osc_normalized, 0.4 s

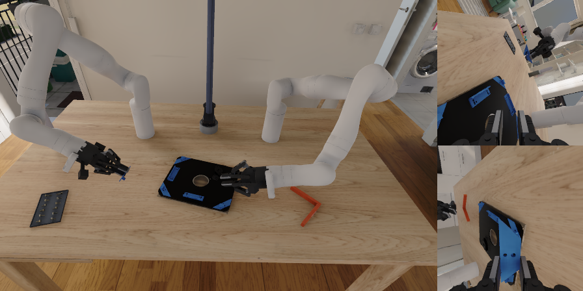R 459 -307 141, 1 80 -60, -5 -59 -80, 21. L 498 84 145, -15 -94 -30, -43 -21 88, 18. Camera 1072 28 783, -77 2 -64, 0 100 4

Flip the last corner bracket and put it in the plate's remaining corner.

[0.079, 0.563, 0.031, 0.342, 0.057, -0.019, 1.00, 0.177, -0.012, 0.032, -0.415, -0.174, -0.048, 0.59]
